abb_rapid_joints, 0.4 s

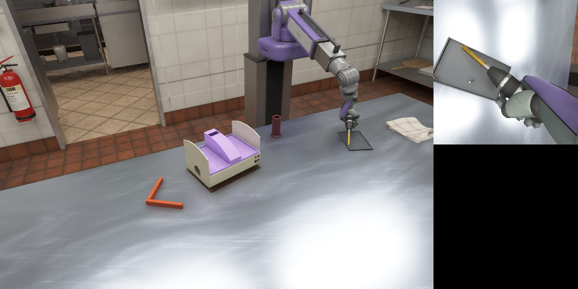R joints 6 73 98 15 -74 119, 637 12 37, 40 64 -65, -48 -46 -75, 0, tips 36 65 102, 19 32 76, 5 29 74, -8 26 68, -20 28 64. Torso joints 682. Base. Camera 1528 -959 711, -80 26 -53, 35 93 -6
MoveAbsJ [6.1,73.1,98.0,14.7,-73.9,118.6], vmax, fine, tool0;
g_MoveTo 0.0;
Set_thumb [35.8,65.2,101.7];
Set_index [19.1,31.5,76.4];
Set_middle [5.1,29.1,73.9];
Set_ring [-8.2,26.1,68.4];
Set_little [-20.4,28.4,64.3];
Set_torso [681.8];
Set_base [0.0,0.0,0.0];

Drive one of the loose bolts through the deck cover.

MoveAbsJ [7.5,73.3,108.0,14.6,-75.3,113.8], vmax, fine, tool0;
Set_thumb [33.7,71.5,97.9];
Set_index [18.4,29.8,51.8];
Set_middle [6.1,28.1,71.9];
Set_ring [-8.5,29.1,53.8];
Set_little [-16.3,29.7,60.2];
